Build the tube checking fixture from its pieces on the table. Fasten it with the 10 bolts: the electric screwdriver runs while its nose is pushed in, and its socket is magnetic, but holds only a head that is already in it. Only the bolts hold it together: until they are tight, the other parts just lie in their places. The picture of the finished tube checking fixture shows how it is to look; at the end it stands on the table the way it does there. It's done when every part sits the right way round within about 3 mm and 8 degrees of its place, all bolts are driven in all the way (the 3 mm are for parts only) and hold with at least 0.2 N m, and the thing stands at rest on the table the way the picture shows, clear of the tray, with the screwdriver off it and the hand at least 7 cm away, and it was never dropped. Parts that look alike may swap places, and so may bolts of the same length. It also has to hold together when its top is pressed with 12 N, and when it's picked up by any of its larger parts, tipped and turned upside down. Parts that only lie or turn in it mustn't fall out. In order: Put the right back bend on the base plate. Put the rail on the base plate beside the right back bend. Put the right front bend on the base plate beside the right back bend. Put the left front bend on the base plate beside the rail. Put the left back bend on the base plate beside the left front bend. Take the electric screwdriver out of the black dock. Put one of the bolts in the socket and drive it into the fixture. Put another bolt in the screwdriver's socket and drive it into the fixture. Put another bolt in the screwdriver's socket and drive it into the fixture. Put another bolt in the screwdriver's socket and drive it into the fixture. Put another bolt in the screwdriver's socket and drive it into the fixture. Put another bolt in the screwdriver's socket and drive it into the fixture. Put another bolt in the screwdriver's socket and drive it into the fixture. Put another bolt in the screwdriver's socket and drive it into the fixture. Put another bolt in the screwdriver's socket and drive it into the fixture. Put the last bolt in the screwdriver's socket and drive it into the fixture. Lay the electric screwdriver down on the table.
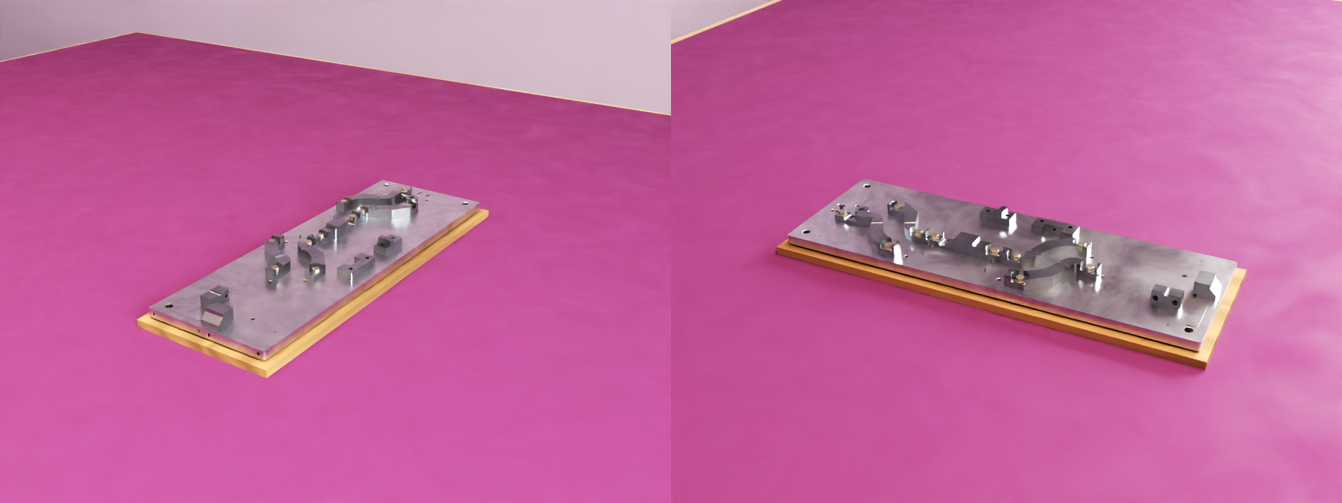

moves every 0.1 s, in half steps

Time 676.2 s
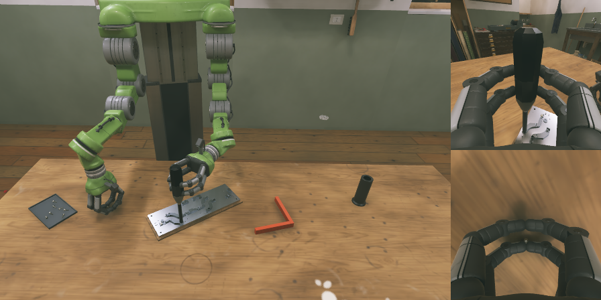C533 R398678425510599495449501414000t518494630i518506630m482506631r482493631e395619507 L465635410448513416415502553027t519522647i518479645m482479645r482522646e493637540

R500508500
R500504500
Lr501457475
Ri500497498m500496497r500504497
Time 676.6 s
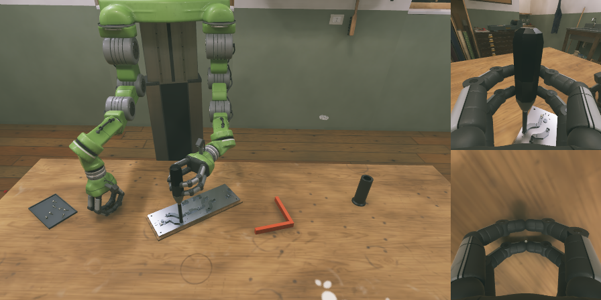C533 R398679425510599495449500414000t518494630i518506630m482506631r482493631e395619507 L465634410448513416415501553027t518522647i518479645m482479645r482522646e493637540

Rt500498499i500501499m500500498r500500498
Rt500495500i500505500m500505499r500495499
Rt500493500i500507500m500507500r500493500
Ri500506501
